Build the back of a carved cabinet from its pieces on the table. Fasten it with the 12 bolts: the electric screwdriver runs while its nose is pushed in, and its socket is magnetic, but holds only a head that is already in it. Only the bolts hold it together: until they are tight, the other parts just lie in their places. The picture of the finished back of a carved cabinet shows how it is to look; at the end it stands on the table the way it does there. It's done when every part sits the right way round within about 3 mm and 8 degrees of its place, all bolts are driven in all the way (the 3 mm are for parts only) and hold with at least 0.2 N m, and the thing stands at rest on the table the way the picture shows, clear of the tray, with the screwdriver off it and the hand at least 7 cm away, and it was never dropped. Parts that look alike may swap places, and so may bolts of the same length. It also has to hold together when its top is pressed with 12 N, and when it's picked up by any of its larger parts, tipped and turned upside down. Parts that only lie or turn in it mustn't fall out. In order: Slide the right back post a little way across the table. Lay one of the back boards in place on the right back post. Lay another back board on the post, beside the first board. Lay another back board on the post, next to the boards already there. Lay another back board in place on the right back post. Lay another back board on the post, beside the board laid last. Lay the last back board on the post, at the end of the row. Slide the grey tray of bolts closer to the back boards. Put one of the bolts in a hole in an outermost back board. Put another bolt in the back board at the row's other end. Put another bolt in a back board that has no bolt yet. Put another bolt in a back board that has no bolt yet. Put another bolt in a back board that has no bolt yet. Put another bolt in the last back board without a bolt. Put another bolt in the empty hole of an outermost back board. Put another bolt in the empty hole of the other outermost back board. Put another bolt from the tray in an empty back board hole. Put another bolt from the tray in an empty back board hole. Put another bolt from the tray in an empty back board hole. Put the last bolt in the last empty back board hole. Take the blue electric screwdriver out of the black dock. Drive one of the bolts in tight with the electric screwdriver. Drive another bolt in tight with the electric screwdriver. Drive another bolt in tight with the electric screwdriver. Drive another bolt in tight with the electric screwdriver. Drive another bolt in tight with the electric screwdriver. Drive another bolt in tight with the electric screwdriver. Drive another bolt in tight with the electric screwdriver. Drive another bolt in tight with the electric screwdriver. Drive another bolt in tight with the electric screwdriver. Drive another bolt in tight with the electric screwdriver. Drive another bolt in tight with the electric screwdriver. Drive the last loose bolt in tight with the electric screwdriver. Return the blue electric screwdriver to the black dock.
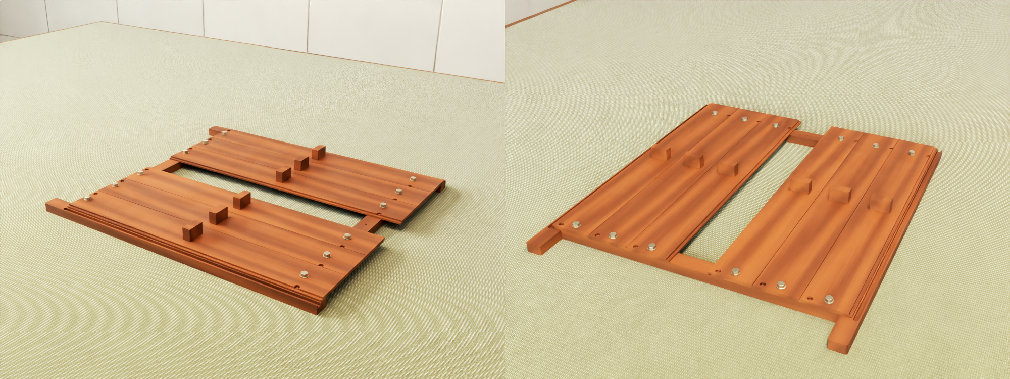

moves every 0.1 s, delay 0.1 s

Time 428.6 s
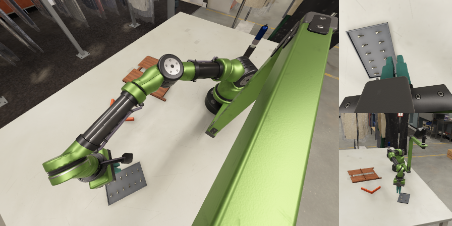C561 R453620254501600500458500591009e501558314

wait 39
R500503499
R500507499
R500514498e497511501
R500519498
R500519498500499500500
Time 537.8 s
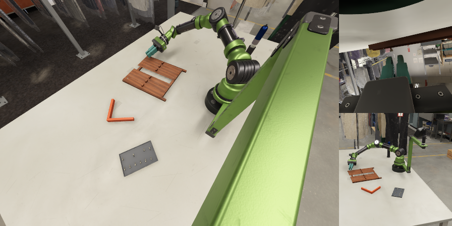C561 R464621426425536445559500419010e561567414

R493490462506489492500
R492493455508487491500
R492495451509487490500
R492496449509486491500e480472484
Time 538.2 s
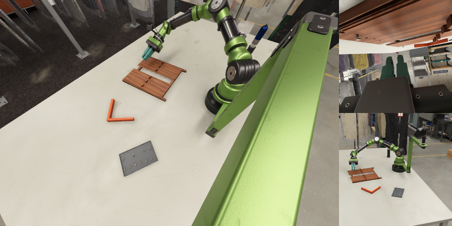C561 R461617409439550438571500430010e556555410

R492496449510486492500
R492497449510486492500
R493498449510487493500
R494499449510487494500e479479478
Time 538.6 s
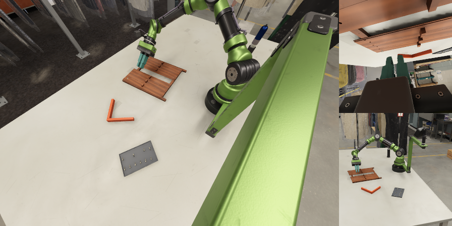C561 R457616387459566436584499446010e547543402

R495499449510488494500
R496499448510488495500
R498500448511488495500
R500501448511488496500
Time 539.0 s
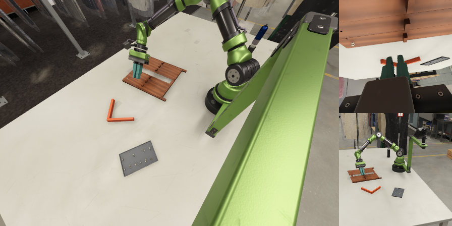C561 R456616364476578442592499462010e538534391

R501501448510488497500e482486471
R503501447510488497500
R504502448511488497500
R506503449511489498500
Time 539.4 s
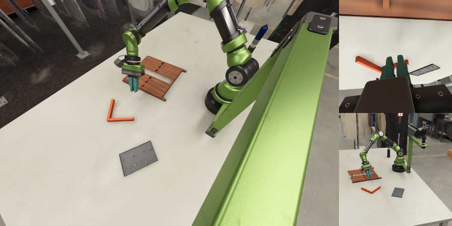C561 R457617342490587452598499479010e530528378

R507503449511489499500
R509503449511488499500e487493466
R510503450511488499500
R511503451511488500500
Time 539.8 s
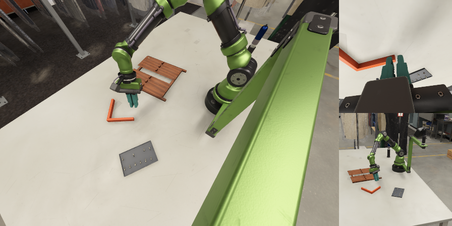C561 R460618320499594466600499496010e524523363

R512504452512488500500
R513504452512488501500
R513505452512487502500
R514506453512487502500
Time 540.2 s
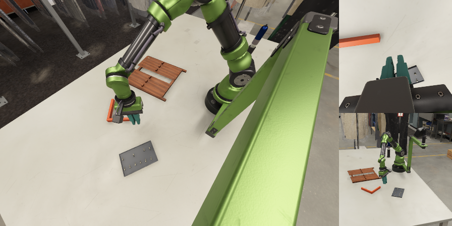C561 R466620300503599484599499514010e520522346

R514506455511487502500
R513505460510488503500
R511504466509490503500e498506471
R508503476506493502500
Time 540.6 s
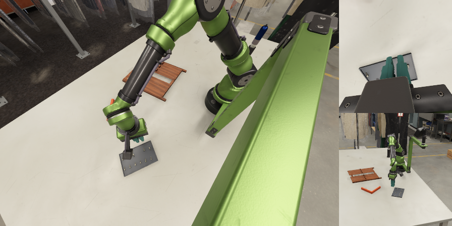C561 R471622282501600501595499532010e518523329

R504502486503496502500
hold
R500500498501500500500
R500500500
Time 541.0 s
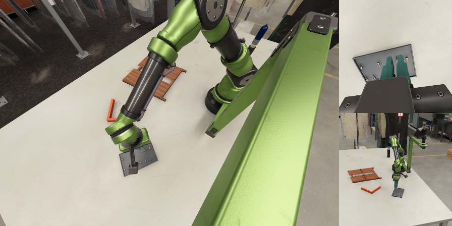C561 R473623276498600505593500536010e518525323

hold
hold
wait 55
R501503497
R503506494
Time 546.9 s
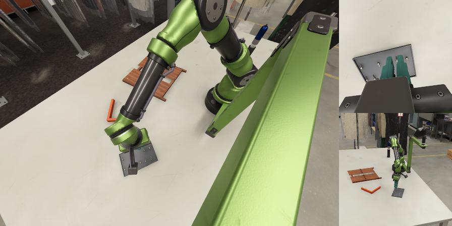C561 R473623276499600506593499536010e518525323

R505511489
R506515486
R504516488
R503513493
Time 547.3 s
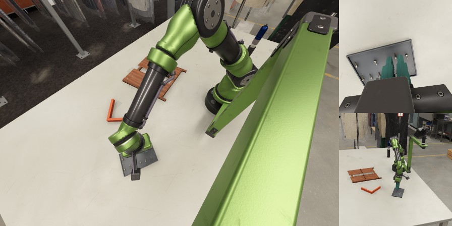C561 R475627272499600506593499536010e517527319

R501508497
R501505499
hold
hold
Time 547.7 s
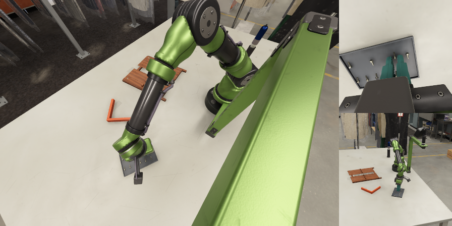C561 R475632270499600506593499536010e515530317

hold
R500501500500500500490
hold
hold
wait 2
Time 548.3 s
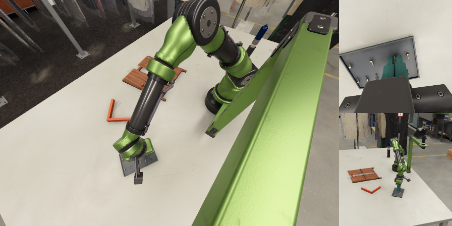C561 R475632270498600506593499536006e515530317

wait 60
R500500500
R500497500
R499494502499500499500
R496489506497502499500
R492486512495504498500
R486486521492507497500
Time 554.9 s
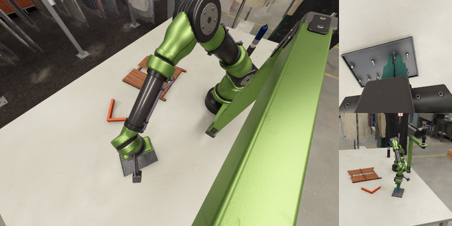C561 R475629271499600504594499535006e516528319

R481488529489509497500
R478490534487511497500
R476490538486511497500e496502545
R475491541485511497500
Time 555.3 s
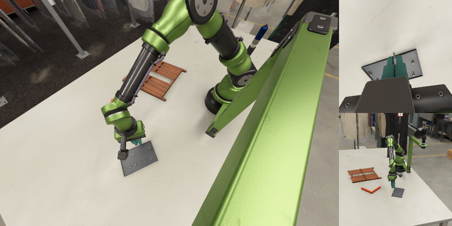C561 R467624282503599489597499523006e515526333

R476492543485512497500
R477493544485512498500
R479493546485512499500
R481493547485512500500
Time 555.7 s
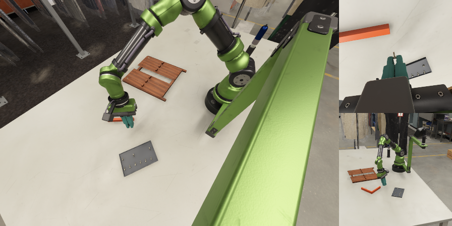C561 R457620300503594466600499506006e515528352

R483494548486511501500
R485495549486511501500e512515544
R488496550485512502500
R491498551485512502500
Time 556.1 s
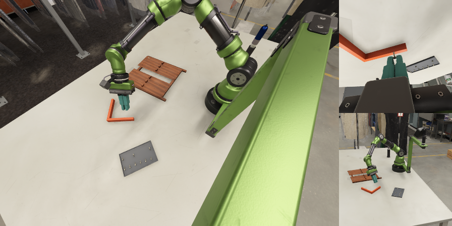C561 R449617321495585447599499489006e519533371

R493498551486511503500
R495499550486511504500
R497499549486512504500
R499500549486512504500
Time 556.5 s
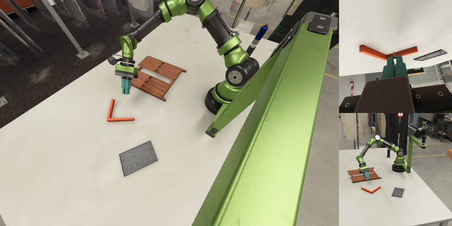C561 R446616342481571432596500473006e527541388

R501501548486512506500e526527533
R502501547486512507500
R503502545487512507500
R504504542488511506500
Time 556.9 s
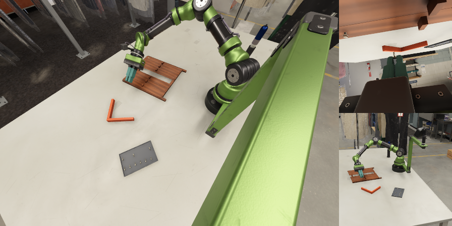C561 R446616363463553424590499456006e537552402

R504506537489510506500
R503508529492508505500
R502510519495505504500
R501509510497503502500
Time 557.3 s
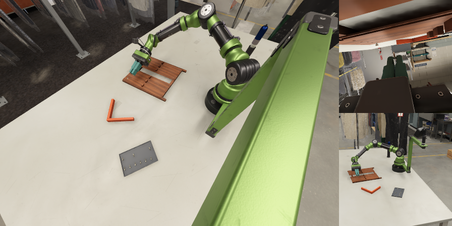C561 R447618379448537423582499443006e546562409

R500507503
R500504501
hold
hold
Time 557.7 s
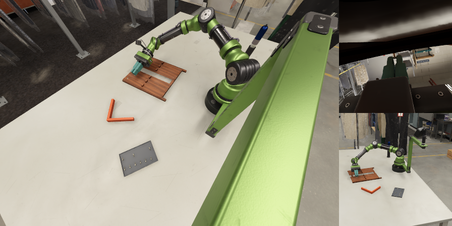C561 R448621382445534424581499441006e547566410

hold
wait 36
R499500501
R498501501
R497501502
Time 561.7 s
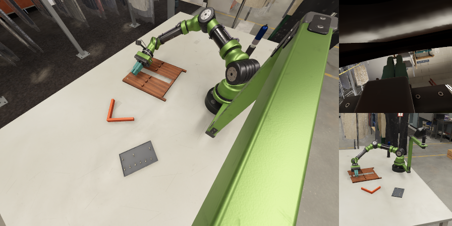C561 R447621382445534424581499441006e547566410

R496501503
R495501504
R495502504
R495502504
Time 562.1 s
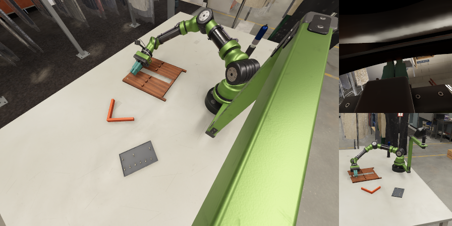C561 R446622383445534424581499441006e545567409

R494501504e496507500
R494501503
R495501503
R495501504
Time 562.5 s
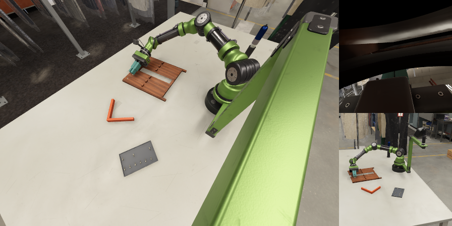C561 R444622385445534424581499441006e543570409

R495502504
R495502503
R497503502
hold
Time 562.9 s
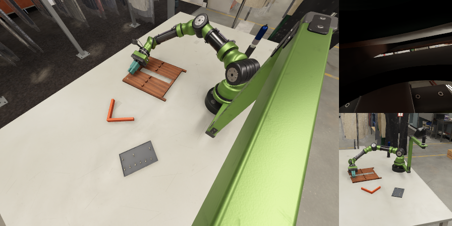C561 R441623386445534424581499441006e540571408

R500502500
R500502500
R500503500
hold
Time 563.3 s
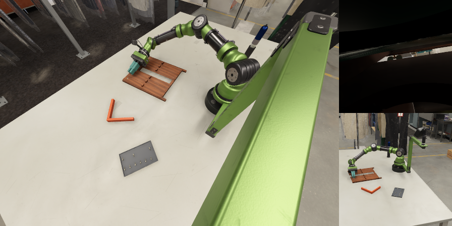C561 R441624386445534424581499441006e540572408

R500502500
R500502501
hold
R500501500
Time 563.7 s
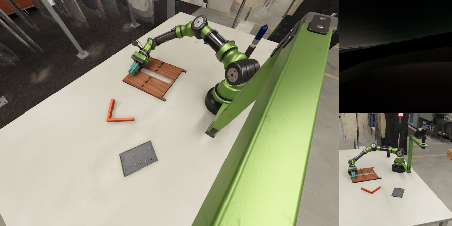C561 R441625386445534424581499441006e540573408

hold
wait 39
R500500500500500500514
R500500500500500500504
hold
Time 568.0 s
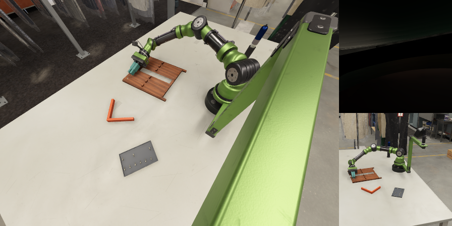C561 R441625386445534424581499441006e540573408

R500497500
R500493499
R502488492502498499500
R505485483504496498500
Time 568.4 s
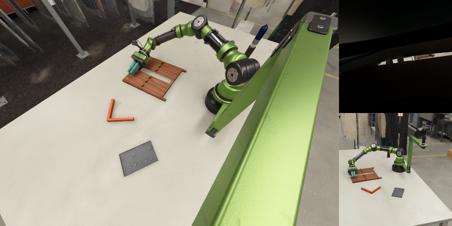C561 R441624386445534424581499441010e540572408

R509486471506494496500
R512489461509493494500
R514493453511491493500
R515495450512490493500
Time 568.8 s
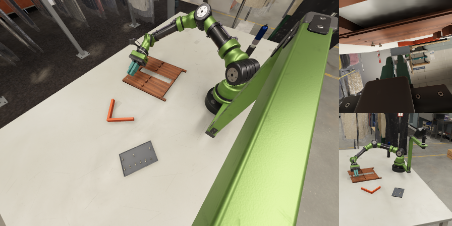C561 R445618375453544423585499448010e541560406

R515496448513489493500e490465480
R515497449513489494500
R515497449513489494500
R515498449514489495500
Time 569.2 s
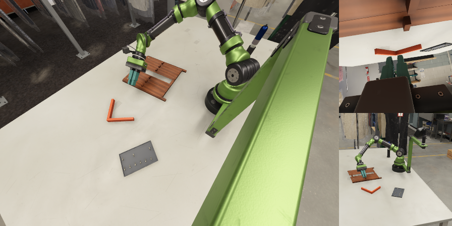C561 R451617353470562427592499461010e537544398

R515499449514490495500
R516500450514490496500
R516501450514489496500
R515501450514489497500
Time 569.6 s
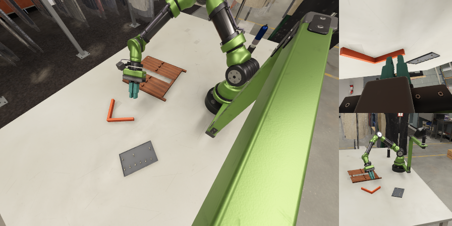C561 R458616331485577439597499475010e531530382

R515501450515490498500e487482456
R514502450515490498500
R514503450514490498500
R514504451514490499500
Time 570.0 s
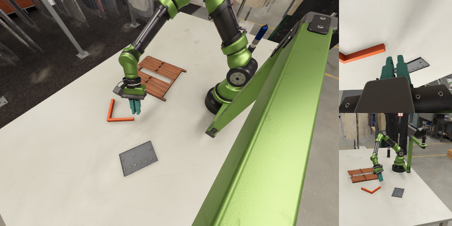C561 R464617310497590456600499491010e525522363

R514505451515489500500
R514506451515489501500
R513506451514490502500
R513507451514490502500
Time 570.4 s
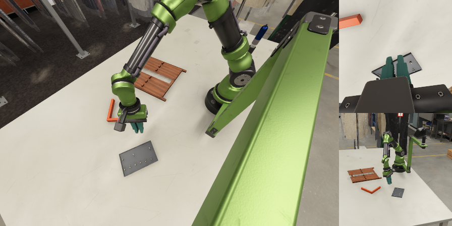C561 R471620289503597476600499506010e521520342

R511508455513490502500
R510507461511492502500
R507504472508494502500
R504502482505496501500
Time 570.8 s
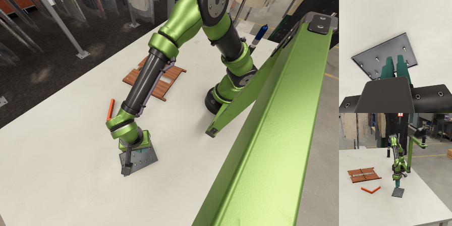C561 R475623270502600496598499520010e519524322

R502501492
hold
R500500500
hold
